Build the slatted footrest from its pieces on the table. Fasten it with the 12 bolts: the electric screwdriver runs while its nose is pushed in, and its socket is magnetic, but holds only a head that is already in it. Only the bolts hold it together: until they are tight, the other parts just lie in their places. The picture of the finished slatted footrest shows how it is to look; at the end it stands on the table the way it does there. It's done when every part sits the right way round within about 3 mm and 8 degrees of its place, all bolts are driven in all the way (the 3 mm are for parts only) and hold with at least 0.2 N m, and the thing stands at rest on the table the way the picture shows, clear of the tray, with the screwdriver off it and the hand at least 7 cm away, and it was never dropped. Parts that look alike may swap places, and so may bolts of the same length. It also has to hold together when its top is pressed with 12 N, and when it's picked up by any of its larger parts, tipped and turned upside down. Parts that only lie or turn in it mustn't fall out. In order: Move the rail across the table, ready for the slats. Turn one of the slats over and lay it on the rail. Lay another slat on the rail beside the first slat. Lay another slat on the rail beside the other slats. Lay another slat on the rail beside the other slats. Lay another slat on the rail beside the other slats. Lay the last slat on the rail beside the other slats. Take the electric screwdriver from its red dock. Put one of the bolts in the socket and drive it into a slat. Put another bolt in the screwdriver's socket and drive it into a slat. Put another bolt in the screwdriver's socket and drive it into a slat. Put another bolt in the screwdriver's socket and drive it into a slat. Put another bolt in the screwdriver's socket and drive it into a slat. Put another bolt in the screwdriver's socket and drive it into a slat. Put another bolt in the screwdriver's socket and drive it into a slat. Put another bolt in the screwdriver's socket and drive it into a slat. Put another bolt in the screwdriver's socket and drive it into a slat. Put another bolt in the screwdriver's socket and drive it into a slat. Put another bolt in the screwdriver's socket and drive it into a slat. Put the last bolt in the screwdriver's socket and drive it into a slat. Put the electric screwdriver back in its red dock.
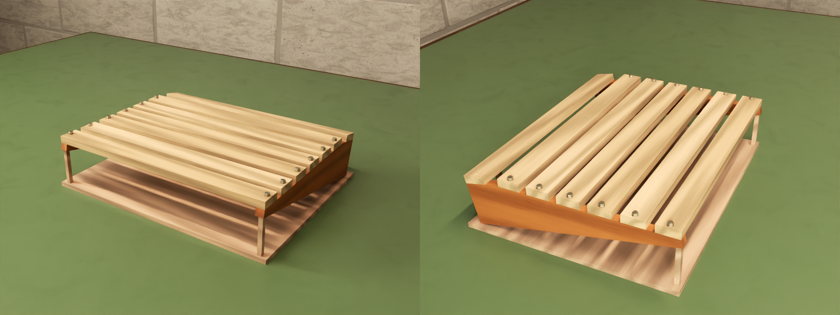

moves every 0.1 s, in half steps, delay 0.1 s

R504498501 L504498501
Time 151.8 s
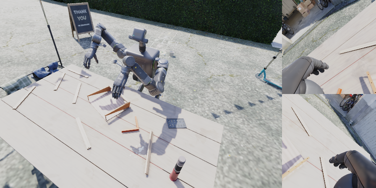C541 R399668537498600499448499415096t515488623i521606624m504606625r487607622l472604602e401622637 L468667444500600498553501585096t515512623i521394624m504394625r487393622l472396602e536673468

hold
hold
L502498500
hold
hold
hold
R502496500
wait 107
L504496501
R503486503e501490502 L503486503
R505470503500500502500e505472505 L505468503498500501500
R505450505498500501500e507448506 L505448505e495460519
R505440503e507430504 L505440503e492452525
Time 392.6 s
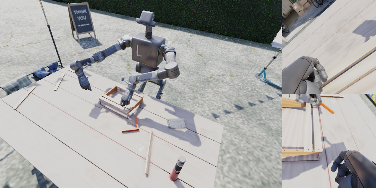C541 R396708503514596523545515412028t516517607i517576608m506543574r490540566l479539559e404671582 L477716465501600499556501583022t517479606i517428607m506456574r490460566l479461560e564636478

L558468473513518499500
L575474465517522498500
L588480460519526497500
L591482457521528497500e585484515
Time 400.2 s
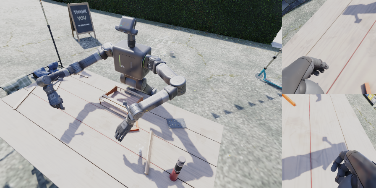C541 R361708446513596524546515412028t516517607i517576608m506543574r490540566l479539559e367671525 L480708392511596527582476552096t516512623i521395624m504394625r488395622l472398604e562634429

L502496499498494500500t499488501i500513501m500508500r500508500l500507503
L505496495498486500500t499484501i500516501m500512500r500511500l500510505
L513494489497472497500t500487500i500514500m500512500r500511500l500511504
L518494484495460495500t500488500i500513500m500512500r500511500l500511502
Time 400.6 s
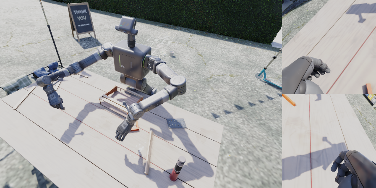C541 R361708446513596524546515412028t516517607i517576608m506543574r490540566l479539559e367671525 L481708391509596527579476557077t515499624i521409625m504403625r488403622l473407608e563634429

L524492477493450494500t500494500i500506500m500512500r500511500l500506501
L526492471492442492500t500493500i500506500m500512500r500511500l500504500
L528492470492436492500t500496500i500501500m500499500r500508500e498480501
L526492469492434492500t500496500i500501500m500496500r500505500l500502500
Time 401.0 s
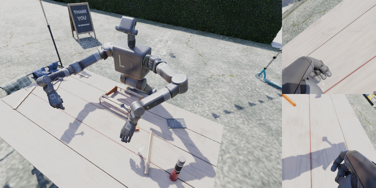C541 R361708446513596524546515412028t516517607i517576608m506543574r490540566l479539559e367670525 L487707385504597525547477585055t515488624i521419625m504417625r488417622l473417609e565630430

L528492470492436492500t500497500i500501500m500496500
L528494472492436492500
L528492472490436491500e477486492
Re499504498 L526492471490436491500t500499500i500501500
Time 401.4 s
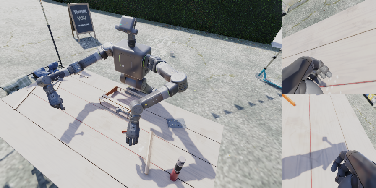C541 R361708446513596524546515412028t516517607i517576608m506543574r490540566l479539559e368670525 L494706378499598520504481598054t515485624i521420625m504413625r488419622l473418610e562628429

L526490471492436492500i500501500e468488490
L528494472492436492500t500499500
L528488472491436494500i500501500m500501500
L529494474492436492500t500499500
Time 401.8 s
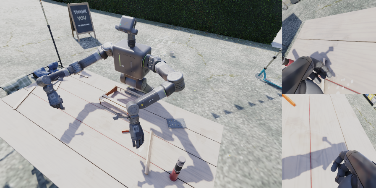C541 R361707446513596523546515412028t516517607i517576608m506543574r490540566l479539559e368670525 L499704373497599513466486593053t515485624i521421625m504413625r488419622l473418610e557626428

L529492474492436492500e453498488
Re499504498 L526490471492436492500m500501500
L526490471492436492500e445502488
L527494474492436490500
